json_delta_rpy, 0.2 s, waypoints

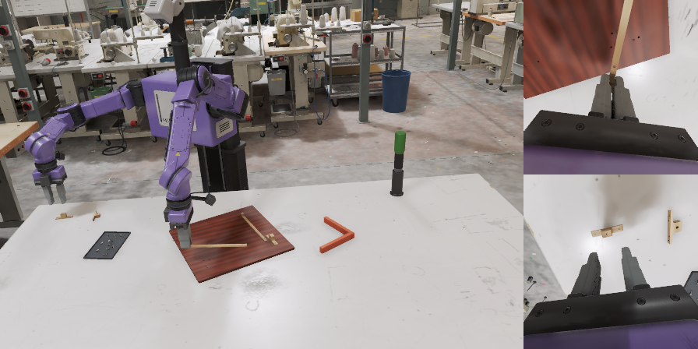R 588 -188 846, 0 0 -100, -59 81 0, 33. L 568 401 834, 1 0 -100, 87 49 1, 8. Base. Camera 1343 1226 1562, -74 -51 -43, -54 84 -7

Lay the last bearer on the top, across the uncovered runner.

{"right": {"position": {"x": -9.1, "y": 12.6, "z": -2.2}, "rotation": {"roll": 0.0, "pitch": 0.0, "yaw": 12.9}, "grip": 0.39}, "left": {"position": {"x": -24.9, "y": -19.8, "z": 0.5}, "rotation": {"roll": 0.0, "pitch": 0.5, "yaw": -12.8}, "grip": 0.00}}
